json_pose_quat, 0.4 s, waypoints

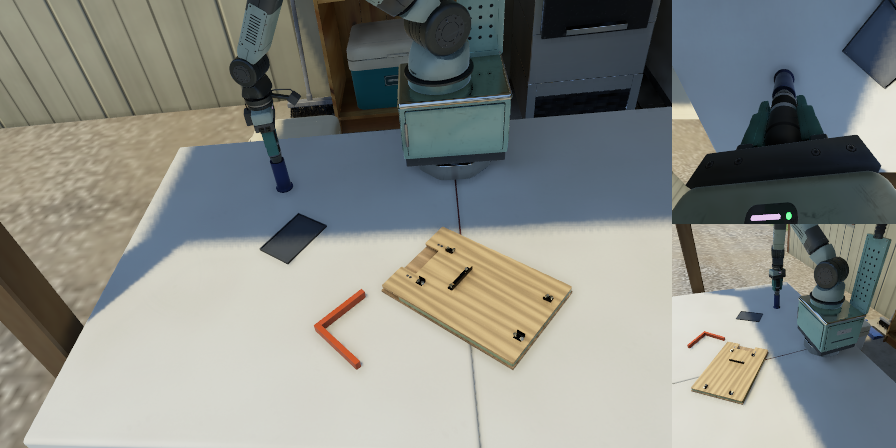R 78 -461 900, 0 0 -100, 98 19 0, 36. Camera 1205 -51 1654, -72 -19 -67, -10 98 -16
{"arm": {"position": [0.078, -0.461, 0.900], "rotation": [0.000, 0.638, 0.770, 0.000], "gripper": 0.036}}

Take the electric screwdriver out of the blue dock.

{"arm": {"position": [0.079, -0.462, 0.937], "rotation": [0.001, 0.638, 0.770, 0.000], "gripper": 0.000}}
